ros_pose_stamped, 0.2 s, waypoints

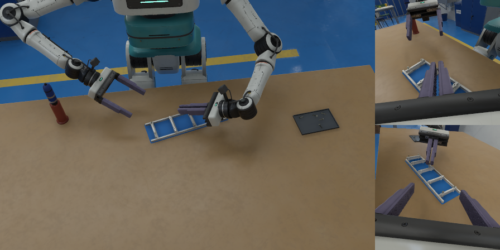R 391 -93 853, 33 84 -42, 93 -36 0, 109. L 419 85 837, -33 -88 -35, -94 35 0, 6. Base. Camera 1350 150 1920, -62 -3 -78, 1 100 -5
right_pose: {position: {x: 0.3909, y: -0.0926, z: 0.8531}, orientation: {x: -0.697, y: -0.476, z: -0.442, w: 0.304}}
right_gripper: {position: 0.1093}
left_pose: {position: {x: 0.4190, y: 0.0849, z: 0.8367}, orientation: {x: 0.468, y: -0.676, z: 0.323, w: 0.468}}
left_gripper: {position: 0.0059}
base: {forward: 0.0000, left: 0.0000, turn_left: 0.000}

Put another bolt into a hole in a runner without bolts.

right_pose: {position: {x: 0.3911, y: -0.0931, z: 0.8536}, orientation: {x: -0.697, y: -0.480, z: -0.440, w: 0.300}}
left_pose: {position: {x: 0.4189, y: 0.0530, z: 0.8347}, orientation: {x: 0.435, y: -0.670, z: 0.364, w: 0.480}}
left_gripper: {position: 0.0000}
base: {forward: 0.0003, left: 0.0005, turn_left: 0.000}
